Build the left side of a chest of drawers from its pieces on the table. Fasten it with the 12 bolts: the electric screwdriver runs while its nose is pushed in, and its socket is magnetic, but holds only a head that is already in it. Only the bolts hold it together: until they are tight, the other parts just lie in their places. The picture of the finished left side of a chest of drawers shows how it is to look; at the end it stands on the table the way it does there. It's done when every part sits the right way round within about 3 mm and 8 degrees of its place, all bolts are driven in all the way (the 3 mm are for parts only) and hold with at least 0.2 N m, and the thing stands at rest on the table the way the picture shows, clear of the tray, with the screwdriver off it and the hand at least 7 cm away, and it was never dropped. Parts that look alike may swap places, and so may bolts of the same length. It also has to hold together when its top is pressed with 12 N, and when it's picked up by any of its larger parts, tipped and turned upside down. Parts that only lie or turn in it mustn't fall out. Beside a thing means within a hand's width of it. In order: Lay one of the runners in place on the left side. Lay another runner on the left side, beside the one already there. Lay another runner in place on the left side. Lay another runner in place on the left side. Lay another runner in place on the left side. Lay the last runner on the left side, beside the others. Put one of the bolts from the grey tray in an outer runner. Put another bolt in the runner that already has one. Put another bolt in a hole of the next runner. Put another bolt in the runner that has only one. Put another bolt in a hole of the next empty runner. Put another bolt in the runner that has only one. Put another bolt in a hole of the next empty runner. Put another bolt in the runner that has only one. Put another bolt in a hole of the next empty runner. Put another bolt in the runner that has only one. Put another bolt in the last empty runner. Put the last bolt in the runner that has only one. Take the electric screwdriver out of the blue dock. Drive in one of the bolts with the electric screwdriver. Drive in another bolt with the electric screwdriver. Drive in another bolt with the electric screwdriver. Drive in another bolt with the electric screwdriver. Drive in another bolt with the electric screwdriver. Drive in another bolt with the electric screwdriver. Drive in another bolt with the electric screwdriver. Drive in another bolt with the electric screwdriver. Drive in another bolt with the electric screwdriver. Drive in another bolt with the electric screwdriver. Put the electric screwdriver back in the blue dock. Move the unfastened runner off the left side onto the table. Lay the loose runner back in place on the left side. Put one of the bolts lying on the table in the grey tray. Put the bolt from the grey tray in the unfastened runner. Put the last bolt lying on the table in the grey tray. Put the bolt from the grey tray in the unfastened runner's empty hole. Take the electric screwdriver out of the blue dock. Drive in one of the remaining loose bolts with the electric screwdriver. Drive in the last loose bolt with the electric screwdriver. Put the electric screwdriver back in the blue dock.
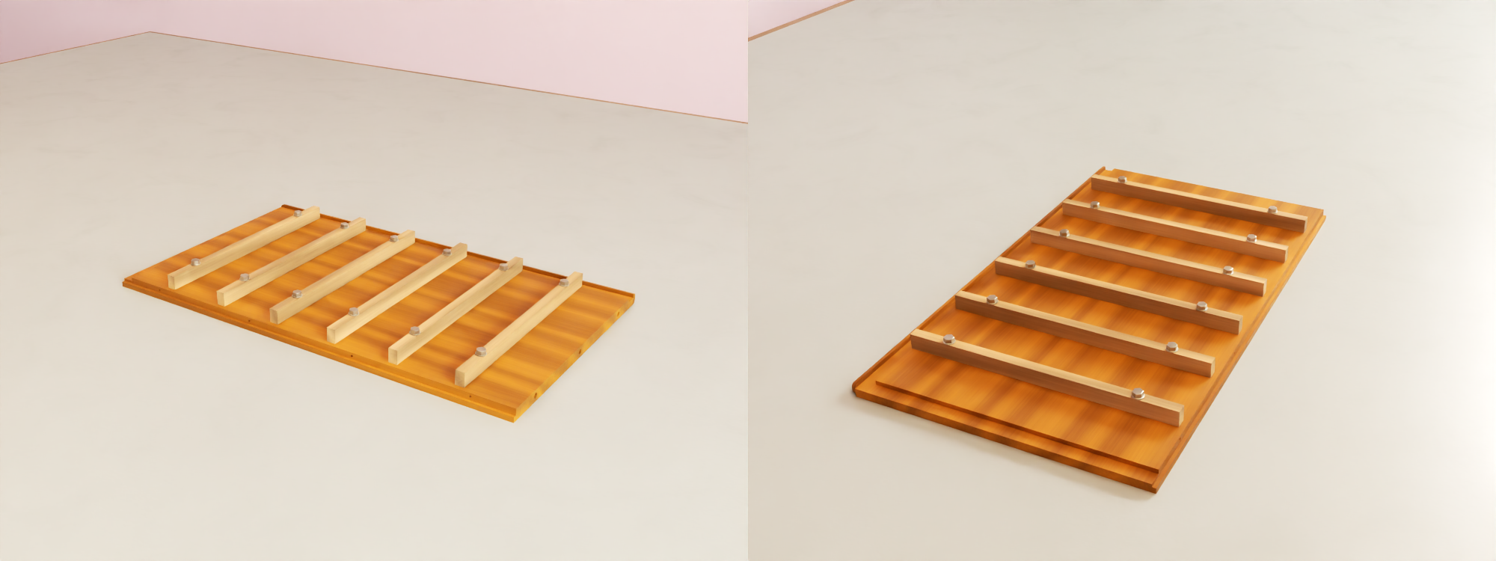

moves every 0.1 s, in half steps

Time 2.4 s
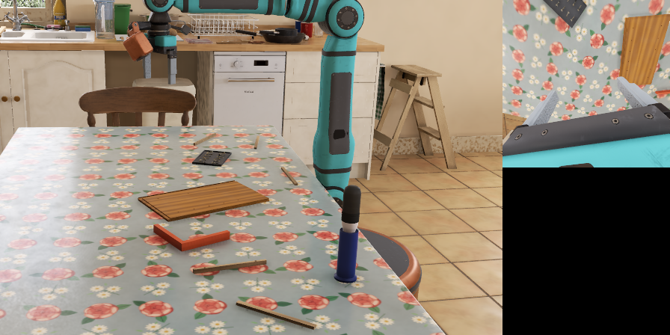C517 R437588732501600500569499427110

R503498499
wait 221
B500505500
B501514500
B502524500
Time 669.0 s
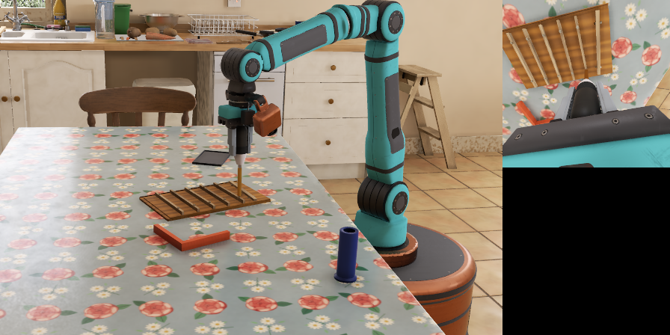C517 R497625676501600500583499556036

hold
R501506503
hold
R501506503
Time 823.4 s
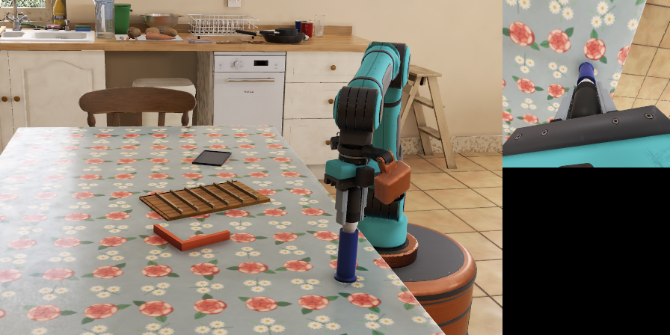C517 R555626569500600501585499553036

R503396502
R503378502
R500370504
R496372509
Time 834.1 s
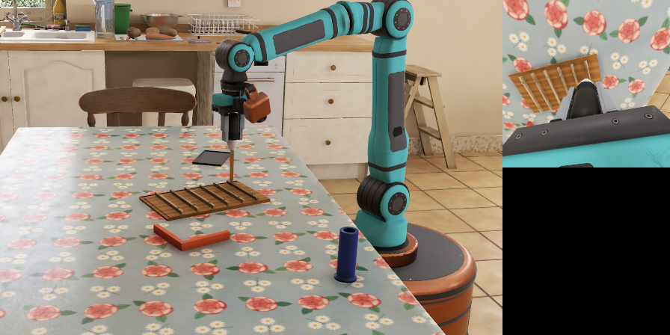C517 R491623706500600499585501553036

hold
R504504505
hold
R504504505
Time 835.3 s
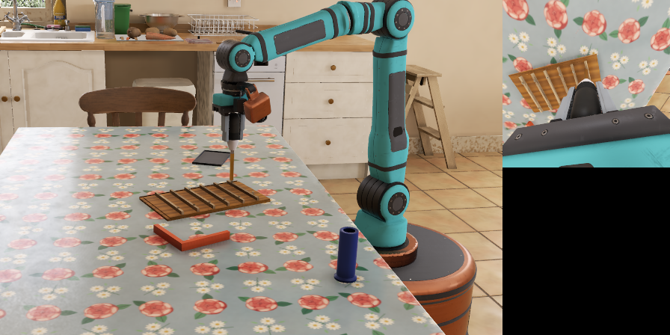C517 R491623706500600498585501553036

hold
hold
hold
hold
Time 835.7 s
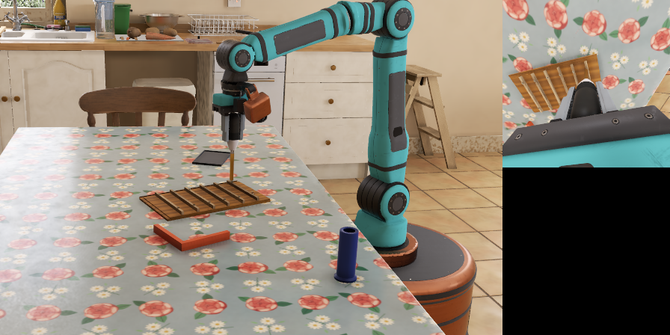C517 R491623706500600498585501553036

hold
hold
R501506506
hold
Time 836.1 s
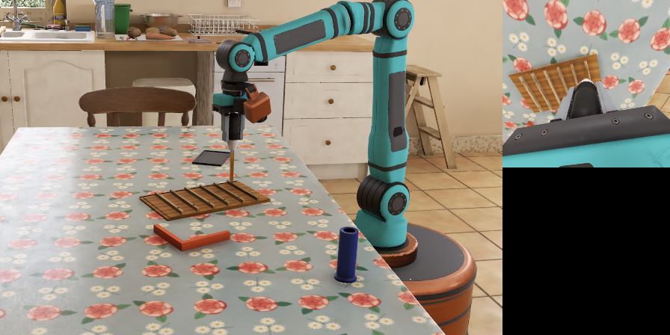C517 R491623706500600498585501553036

hold
hold
hold
hold
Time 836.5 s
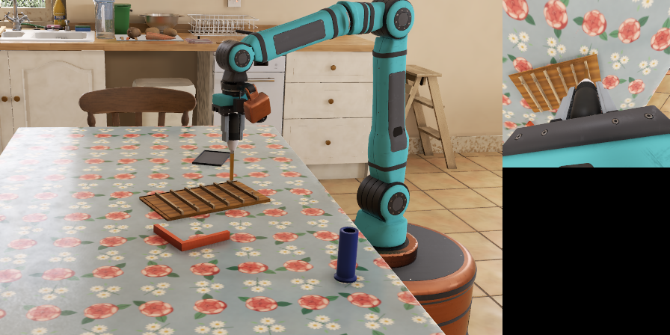C517 R491623706500600498585501553036

hold
hold
hold
hold
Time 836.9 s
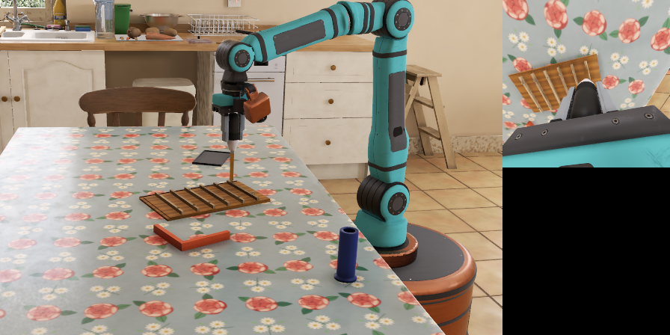C517 R491623706500600498585501553036

R503506507
R505506508
R503506509
hold
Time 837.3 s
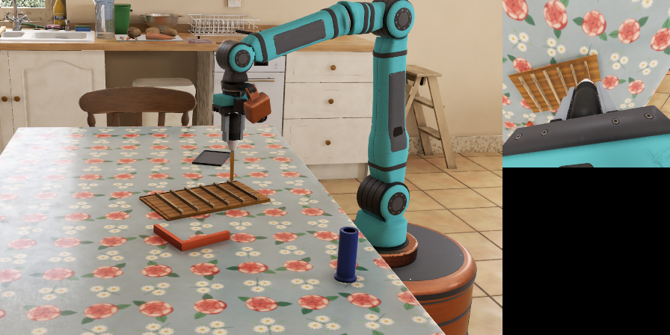C517 R492624707500600498585501553036

hold
R502508504
hold
hold
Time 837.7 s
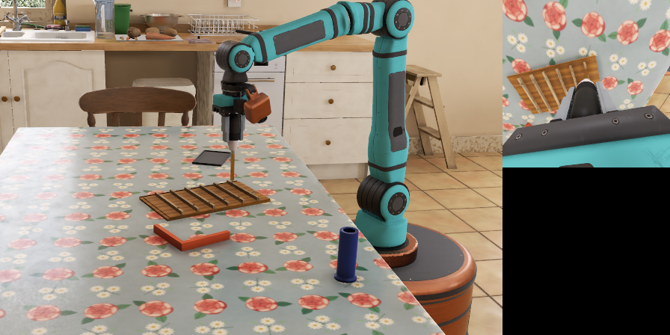C517 R492624707501600499585500553036

hold
R502506504
hold
hold
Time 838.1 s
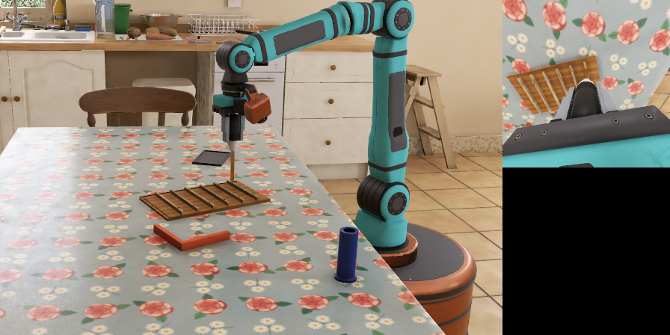C517 R492624707500600499585501553036

R502506504
hold
hold
R502506504
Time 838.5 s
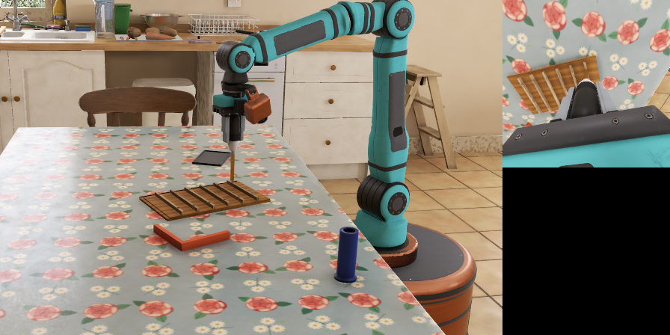C517 R492624707500600498585501553036

hold
R502506504
R502506504
hold
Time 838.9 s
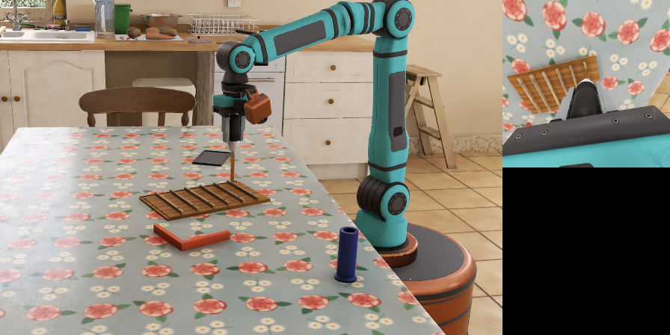C517 R492624707500600498585501553036

hold
R501506503
hold
hold
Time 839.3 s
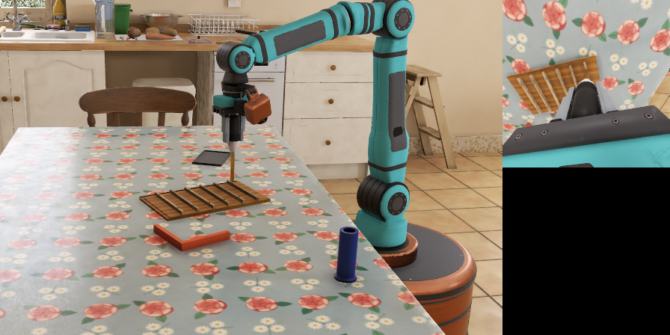C517 R492625707500600498585501553036

R502506504
hold
hold
hold
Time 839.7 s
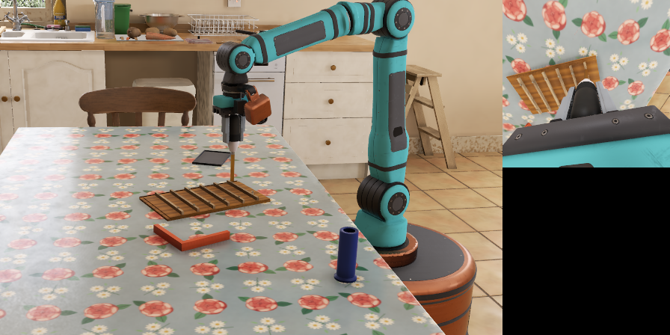C517 R492625707500600498585501553036

hold
hold
R501506503
hold
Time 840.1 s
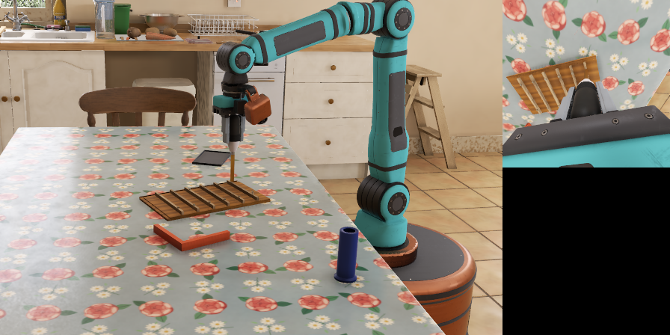C517 R492625707500600498585501553036

hold
R502506501
hold
hold
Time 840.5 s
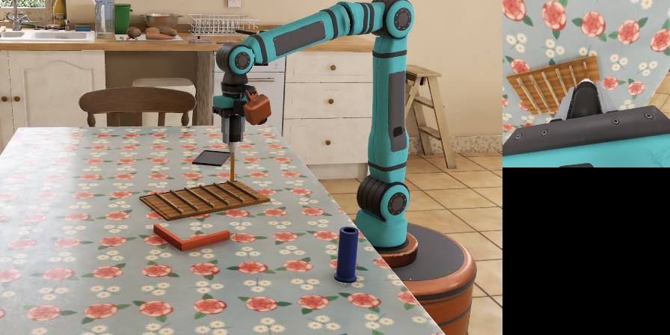C517 R492625707500600499585500553036

R502506504
hold
R502506504
R502506504
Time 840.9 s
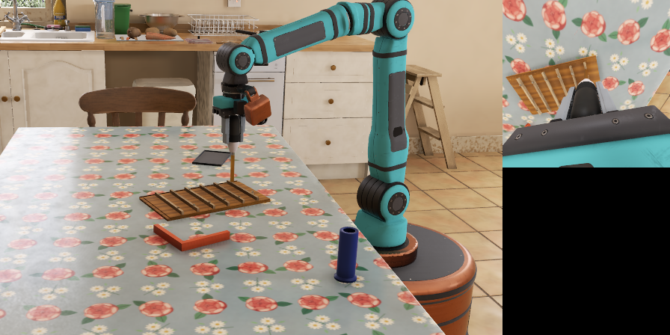C517 R492625707500600499585501553036

hold
hold
hold
R501506503
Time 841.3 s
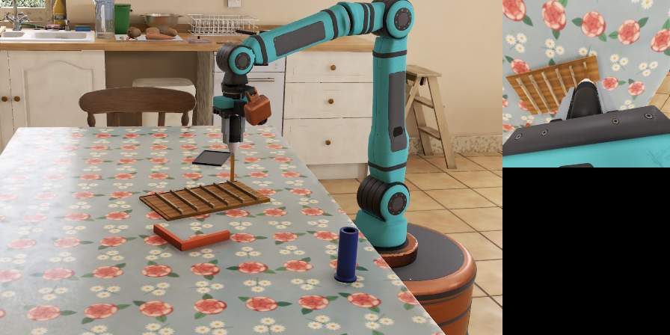C517 R492625707500600499585501553036

hold
R500506504
R501506506
hold
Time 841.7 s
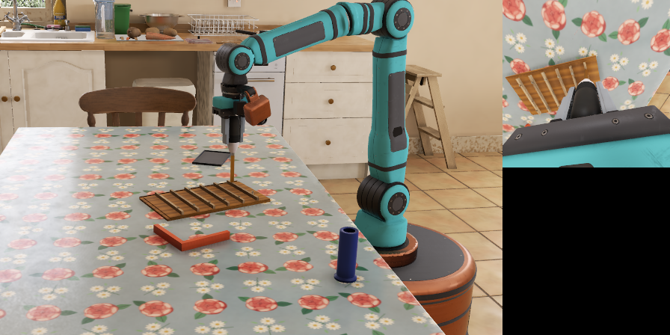C517 R492625707501600499585500553036

R502506504
hold
R502508504
hold
